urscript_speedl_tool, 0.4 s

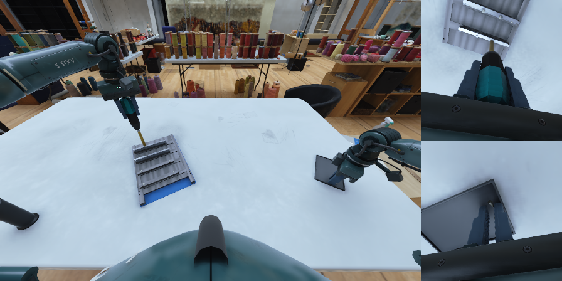R 463 466 294, -1 100 2, -66 1 -75, 10. L -297 276 457, -1 100 1, -84 0 -54, 34. Base. Head 0 42. Camera 481, 0 67 74, 100 0 0

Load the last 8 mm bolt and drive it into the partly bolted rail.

speedl(in_tool([-0.006, -0.001, -0.008, 0.00, -0.02, 0.00]), a=5) # right
rq_move(239) # right
speedl(in_tool([0.001, 0.000, -0.001, 0.00, 0.00, 0.00]), a=5) # left
rq_move(254) # left
set_base([0.000, 0.000, 0.000])
set_head([0.00, 0.00])
